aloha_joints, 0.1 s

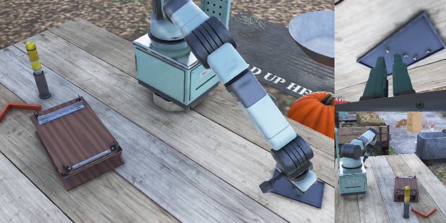R joints -54 77 32 61 -8 51 -97, 134 568 49, -42 10 -90, -24 -97 1, 14. Camera 835 708 871, -56 -51 -66, -67 75 -1
[-0.935, 1.352, 0.554, 1.060, -0.137, 0.884, -1.700, 0.14]

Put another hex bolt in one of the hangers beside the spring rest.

[-0.953, 1.371, 0.557, 1.035, -0.136, 0.883, -1.694, 0.14]
